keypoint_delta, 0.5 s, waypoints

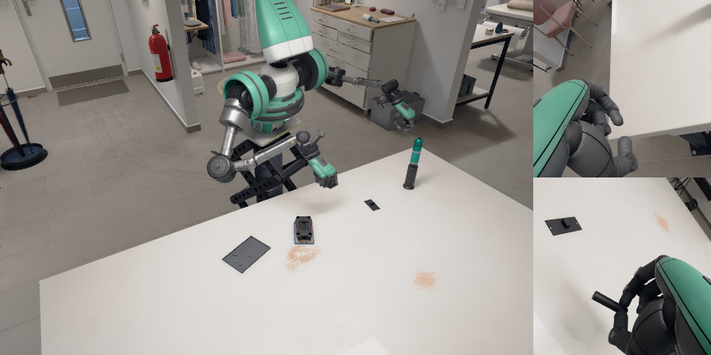R 193 877 1164, -2 100 -2, 76 0 -64, 0, tips 18 35 106, 19 55 107, 7 45 63, -10 43 56, -22 42 51. L 618 878 1596, 0 100 0, -74 0 68, 6, tips 18 -32 107, 18 -62 108, 6 -44 74, -10 -40 66, -22 -39 59. Base. Camera 1738, -2 58 82, 100 4 0

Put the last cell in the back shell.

R513430417488500485500500487t500506497i501494497m500500500r500500500l500500500 L499500500501499499501499499t499501499i499500500m500500500r500500500l500500500 B500500500
